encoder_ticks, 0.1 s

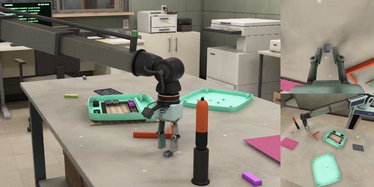R joints 56 82 272 272 -1 -82 -82, 601 -826 36, -1 0 -100, -43 90 0, 34. Torso joints 675. Base. Camera 70 -1856 473, 38 89 -23, 92 -40 -1
2686,2979,272,272,2032,1114,1119,34,675,0,0,2048

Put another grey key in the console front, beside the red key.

2687,2971,273,273,2038,1121,1101,34,675,0,0,2048
